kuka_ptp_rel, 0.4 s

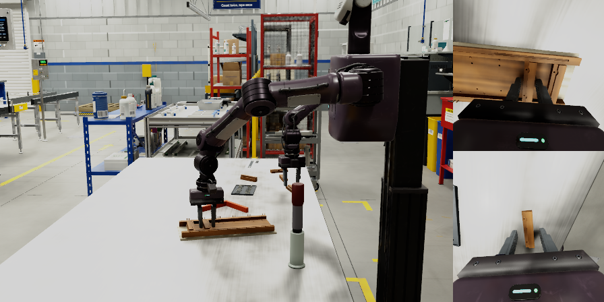R joints 93 105 -131 114 -55 -15 -12, 241 -456 795, 0 0 -100, -95 -30 0, 46. L joints 87 7 -127 63 -55 13 -104, 549 79 789, 0 0 -100, 97 26 0, 31. Torso joints 755. Base. Camera 344 1623 1336, 9 -98 -19, -100 -9 -1

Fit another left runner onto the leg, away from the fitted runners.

R: PTP_REL {A1 -1.29, A2 -2.71, A3 -3.50, A4 -2.37, A5 5.73, A6 0.71, A7 -0.52}
L: PTP_REL {A1 -0.03, A2 0.05, A3 0.00, A4 0.07, A5 0.05, A6 -0.07, A7 0.02}
